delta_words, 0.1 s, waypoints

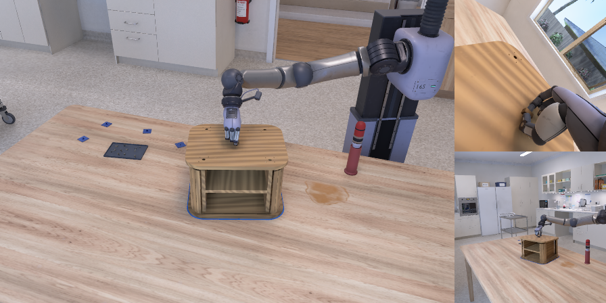R 33 717 1110, 3 100 -3, -6 -3 -100, 0, tips 15 31 91, 16 46 92, 5 38 53, -9 36 47. Base. Camera 912, 0 56 83, 100 -1 0

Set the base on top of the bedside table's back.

R right 2 near 2 tipaway 1 open 1t503519486i504484487m500499501r500499500 B500500500
